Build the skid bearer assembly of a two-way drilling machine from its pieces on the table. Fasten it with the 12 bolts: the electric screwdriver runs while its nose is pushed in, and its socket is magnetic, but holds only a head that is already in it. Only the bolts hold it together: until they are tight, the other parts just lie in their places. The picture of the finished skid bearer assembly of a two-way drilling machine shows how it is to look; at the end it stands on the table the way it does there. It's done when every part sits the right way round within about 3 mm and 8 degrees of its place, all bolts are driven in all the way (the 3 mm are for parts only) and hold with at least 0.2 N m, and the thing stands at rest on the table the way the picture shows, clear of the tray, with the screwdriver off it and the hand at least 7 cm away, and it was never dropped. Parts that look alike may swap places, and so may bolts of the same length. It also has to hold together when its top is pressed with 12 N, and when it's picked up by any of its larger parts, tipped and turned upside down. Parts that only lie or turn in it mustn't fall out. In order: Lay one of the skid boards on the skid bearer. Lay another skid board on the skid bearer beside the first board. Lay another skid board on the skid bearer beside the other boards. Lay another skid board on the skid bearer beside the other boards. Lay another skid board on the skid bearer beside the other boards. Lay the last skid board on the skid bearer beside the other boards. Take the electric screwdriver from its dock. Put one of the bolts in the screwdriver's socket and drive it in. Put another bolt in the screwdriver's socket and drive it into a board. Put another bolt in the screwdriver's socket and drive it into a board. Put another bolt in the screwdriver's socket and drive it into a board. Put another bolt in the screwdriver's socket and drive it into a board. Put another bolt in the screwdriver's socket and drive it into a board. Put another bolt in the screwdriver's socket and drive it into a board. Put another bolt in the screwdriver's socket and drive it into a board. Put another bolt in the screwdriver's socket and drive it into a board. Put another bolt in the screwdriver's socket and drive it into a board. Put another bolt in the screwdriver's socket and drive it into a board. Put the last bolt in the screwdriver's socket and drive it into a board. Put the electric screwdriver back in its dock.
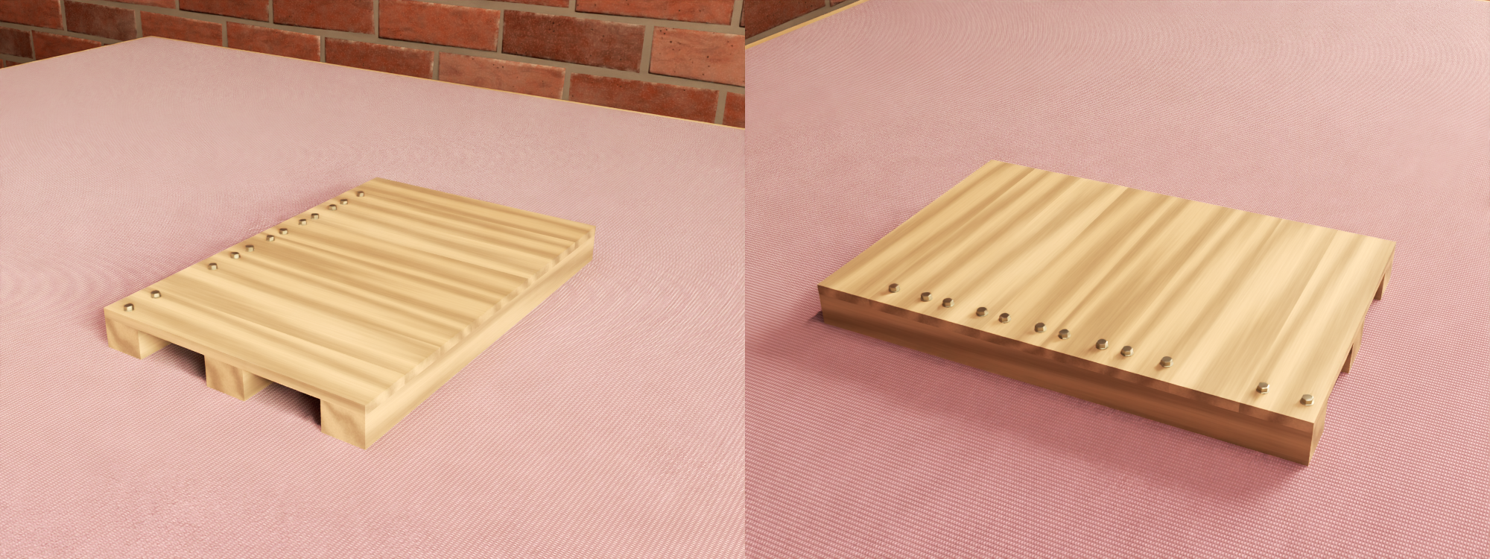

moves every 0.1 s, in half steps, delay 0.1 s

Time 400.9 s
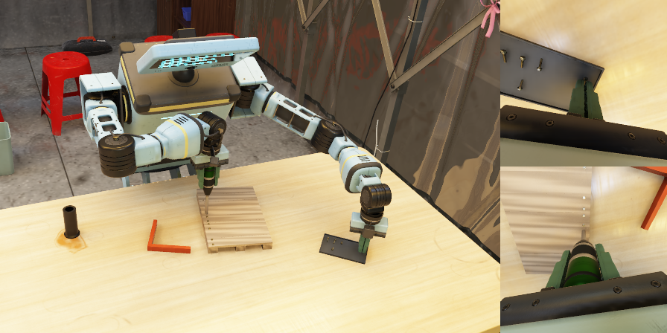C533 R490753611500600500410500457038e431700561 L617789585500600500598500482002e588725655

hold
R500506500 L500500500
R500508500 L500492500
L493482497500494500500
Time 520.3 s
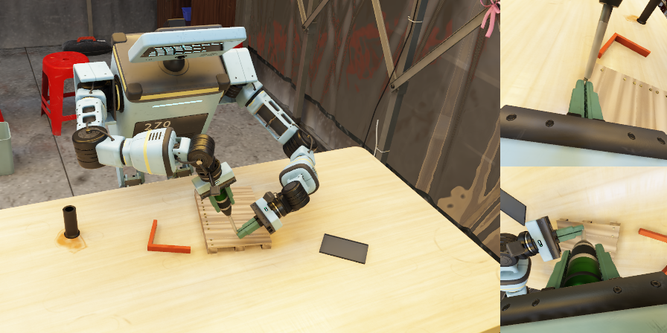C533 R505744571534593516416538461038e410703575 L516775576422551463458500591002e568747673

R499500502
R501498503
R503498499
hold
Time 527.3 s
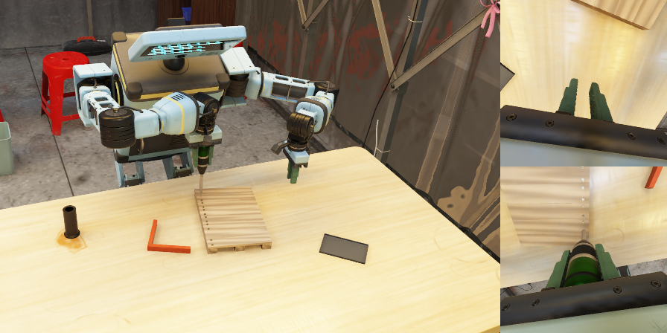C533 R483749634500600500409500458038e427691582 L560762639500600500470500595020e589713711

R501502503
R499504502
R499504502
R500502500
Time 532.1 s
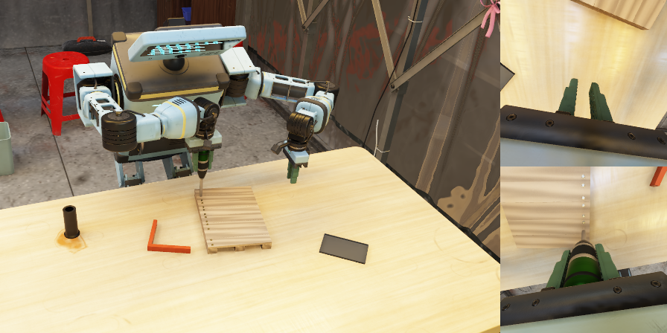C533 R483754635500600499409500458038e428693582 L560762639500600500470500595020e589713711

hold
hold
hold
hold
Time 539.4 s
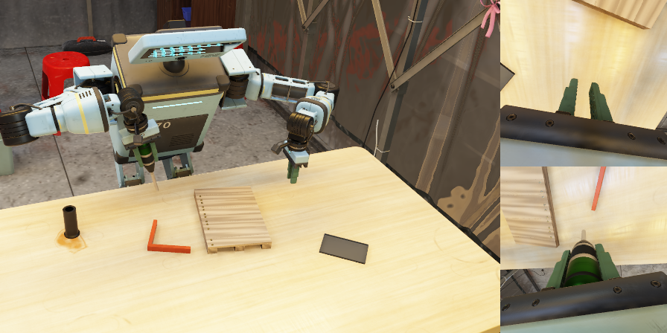C533 R441734607521597509412523459038e357694581 L560762639500600500470500595020e589713711

R424466445495500511500
R422464444495500511500
R422464444495500511500
R423464442495500511500
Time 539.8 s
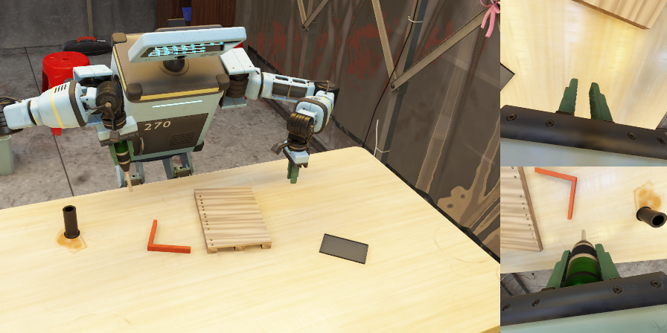C533 R425726595513599506410514458037e344694589 L560762639500600500470500595020e589712711

R424464440495500511500e464496530
R425466443494500513500
R430470447495500511500
R437474455496500509500
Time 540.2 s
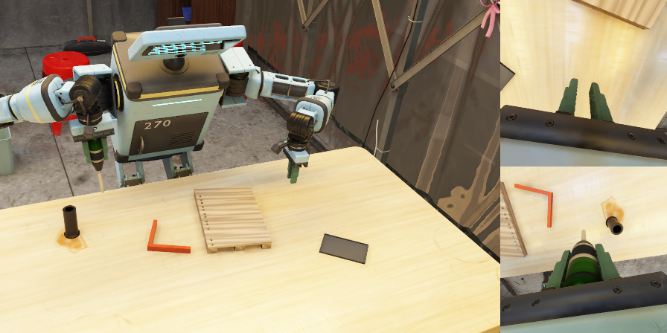C533 R408719583506600502410506458037e335694596 L560761639500600499470500595020e589712711

R453478467497500507500
R471486478497500505500
R485492489
R494496495
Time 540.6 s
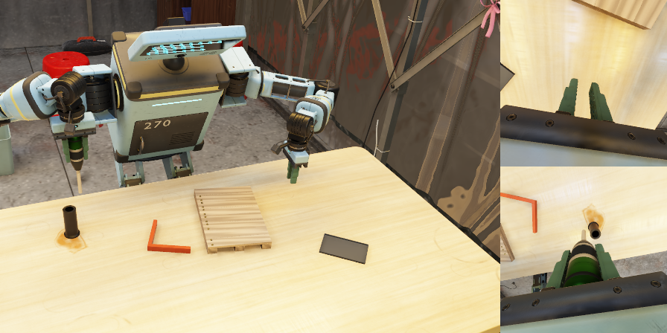C533 R397714575500600500409500458037e332694599 L560762639500600500470500595020e589712711

hold
R500498500
hold
B496498500
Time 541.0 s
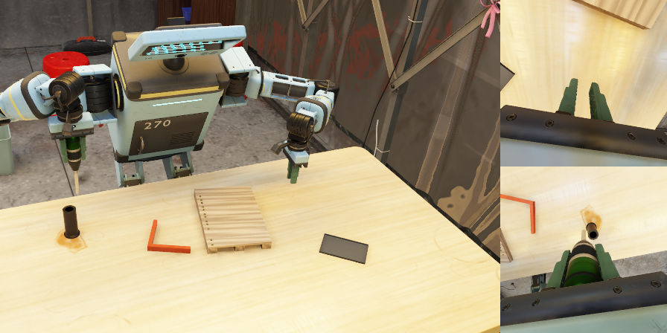C533 R397714575500600500409500458037e332694599 L560762639500600500470500595020e589712711

B486493500
B475487500
B470485500
B476488500
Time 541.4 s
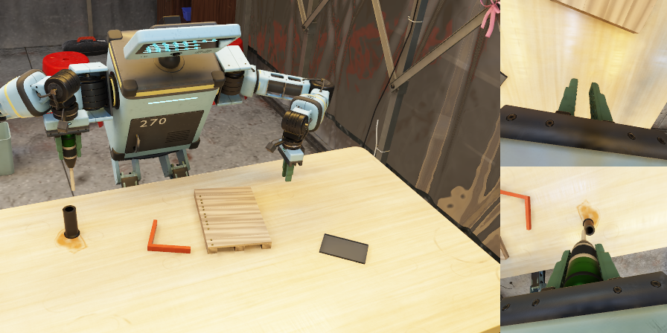C533 R391714580500600500409500458037e328694602 L554762644500600500470500595020e584712715

hold
hold
hold
hold
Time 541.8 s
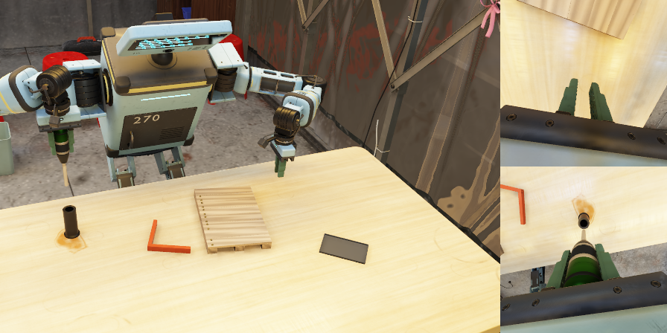C533 R387714583500600500409500458037e322694607 L550762647500600500470500595020e579712719

hold
hold
hold
hold
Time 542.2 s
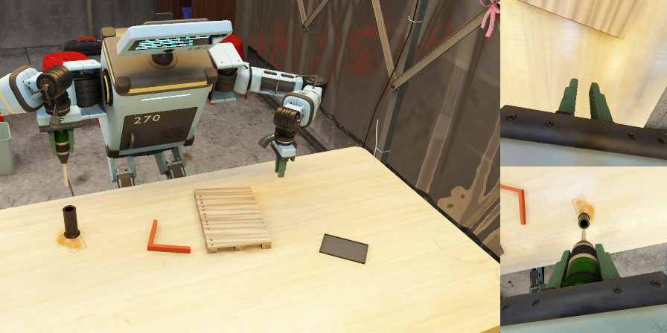C533 R387714583500600500409500458037e322694607 L550762647500600500470500595020e579712719

hold
hold
hold
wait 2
R500504500
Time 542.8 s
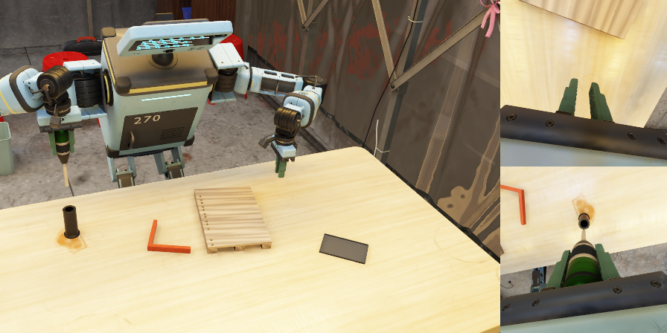C533 R387714583500600500409500458037e322694607 L550762647500600500470500595020e579712719

R497512501
R497526501
R500538500
R502544501
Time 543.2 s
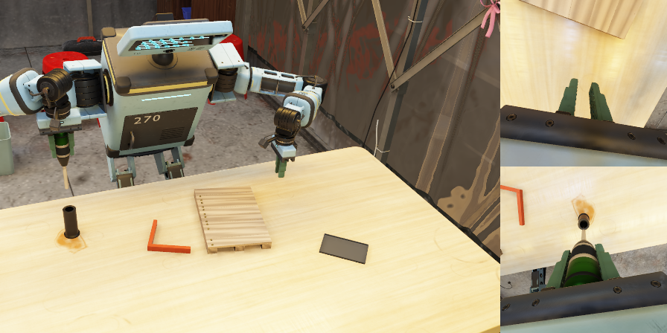C533 R387718583500600500409500458037e321695607 L550762647500600500470500595020e579712719

R499546502
R498538504
R499526502
R500514500
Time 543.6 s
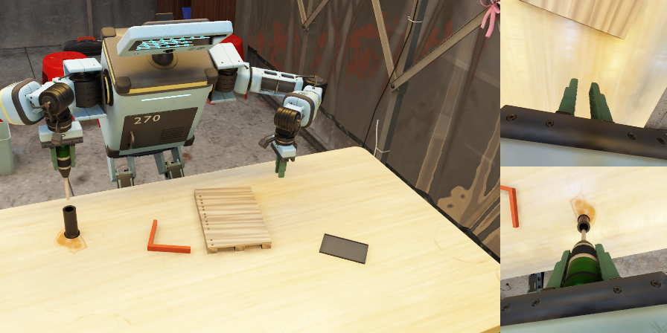C533 R387728583500600500409500458037e319698610 L550762647500600500470500595020e579712719

hold
hold
hold
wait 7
R500504500
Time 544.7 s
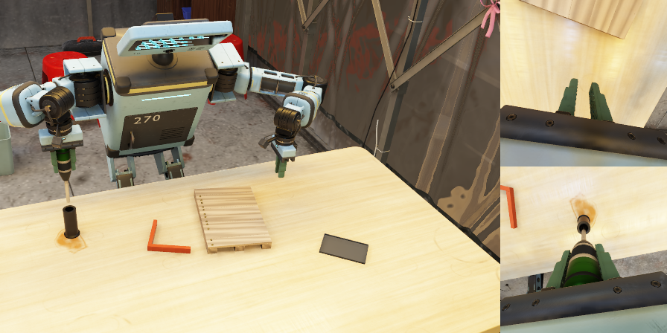C533 R387730583500600500409500458037e318699610 L550762647500600500470500595020e579712719

R500514500
R501530498
R501546498
R500560500
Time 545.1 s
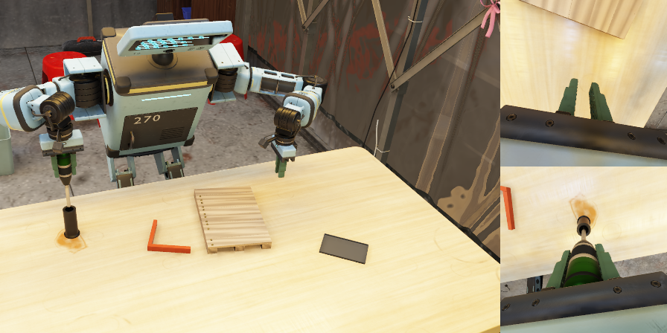C533 R387736583500600500409500458037e318701611 L550762647500600500470500595020e579712719

R499568502
R500572500
R500568500
R498552499
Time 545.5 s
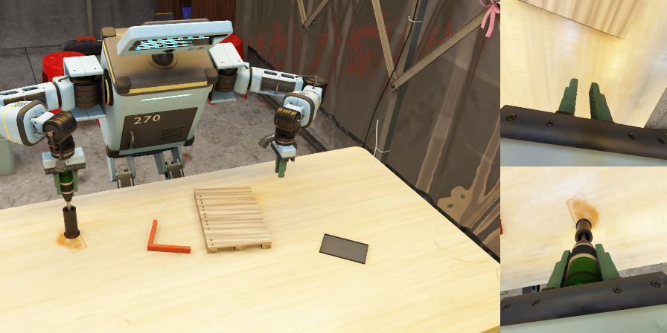C533 R387750583500600500409500458037e316703613 L550762647500600500470500595020e579712719

R498534499
R501514498
R500502500
hold
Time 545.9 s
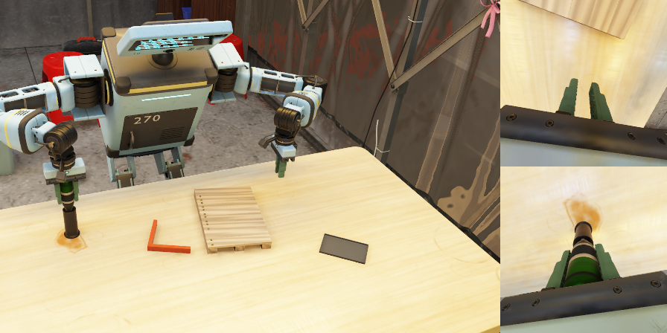C533 R387757583500600500409500458037e316705613 L550762647500600500470500595020e579712719

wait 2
R500500500
R500504500
R500508500
R500508500
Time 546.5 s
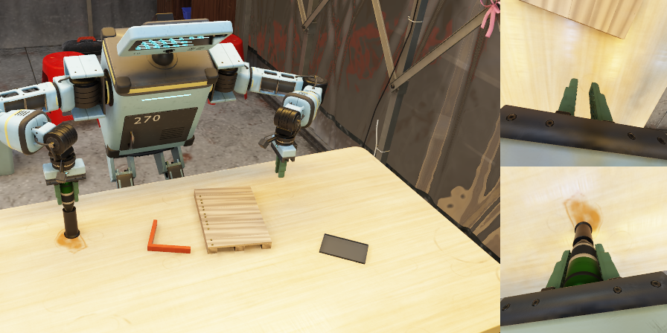C533 R387758583500600500409500458037e316705613 L550762647500600500470500595020e579712719

R500508500
R500496500
hold
hold
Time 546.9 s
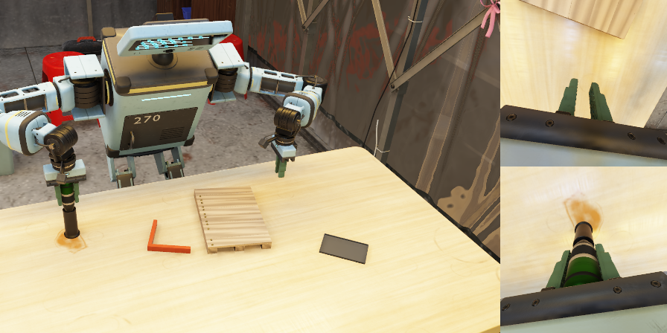C533 R387758583500600500409500458037e316705613 L550762647500600500470500595020e579712719

R500498500
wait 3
R500500500500500500533
hold
hold
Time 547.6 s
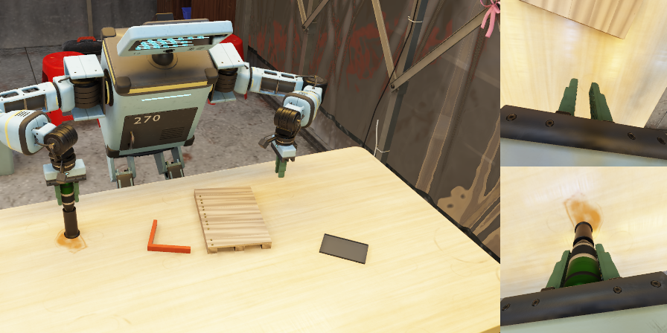C533 R387758583500600500409500458044e316705613 L550762647500600500470500595020e579712719

R500500500
hold
hold
R500494500
R500482500
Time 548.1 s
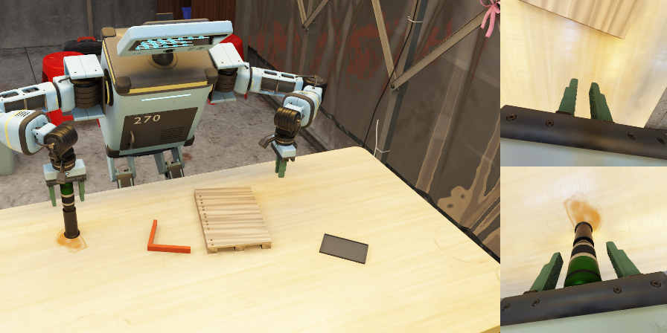C533 R387758583500600500409500458070e316705613 L550762647500600500470500595020e579712719

R500466500
R497448501
R497434501
R499428502
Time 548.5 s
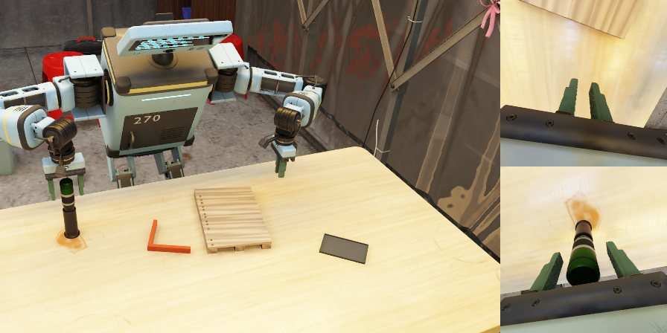C533 R386749583500600500409500458070e316703613 L550762647500600500470500595020e579712719

R502428501
R503430499
R503442499
R500460500
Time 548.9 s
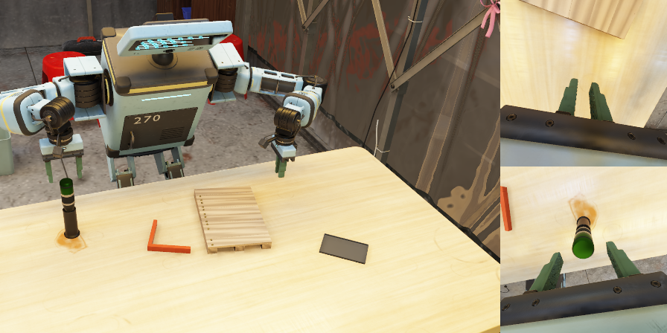C533 R387733583500600500409500458070e318701610 L550762647500600500470500595020e579712719

R499478502
R500492500
hold
hold
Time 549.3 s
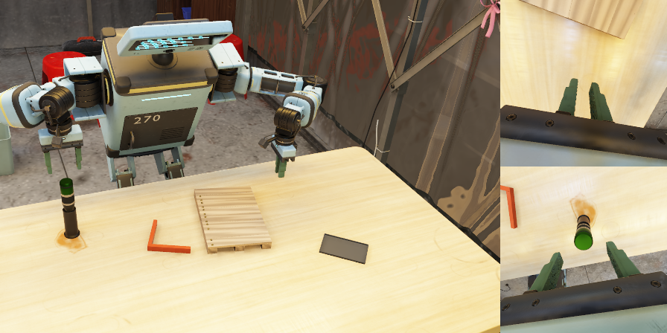C533 R387729583500600500409500458070e319700610 L550762647500600500470500595020e579712719

hold
hold
hold
hold
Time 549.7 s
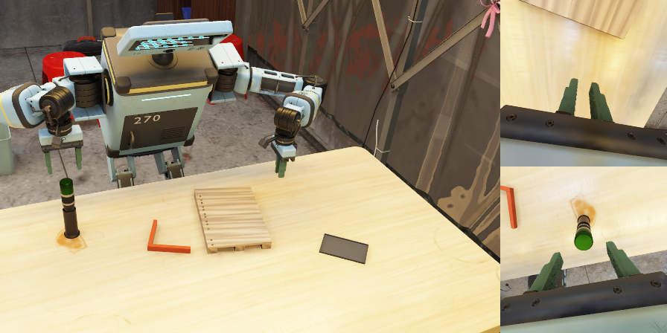C533 R387729583500600500409500458070e319700610 L550762647500600500470500595020e579712719

hold
hold
hold
hold
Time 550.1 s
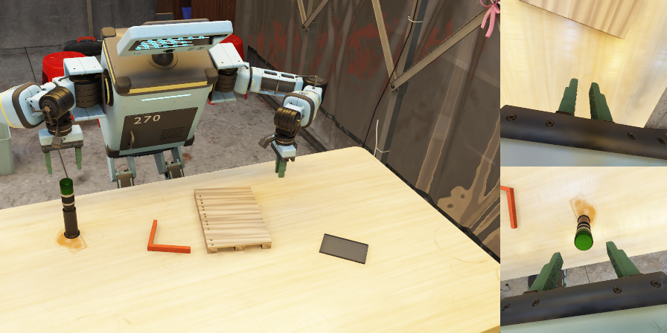C533 R387729583500600500409500458070e319700610 L550762647500600500470500595020e579712719

done
